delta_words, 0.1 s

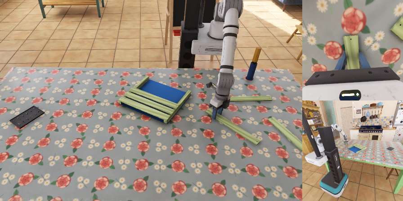R 349 899 963, -1 100 0, 76 1 65, 39. Base. Camera 1672, 0 64 77, 100 0 0

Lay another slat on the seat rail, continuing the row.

R up 12 tipaway 0 close 15 B500500500
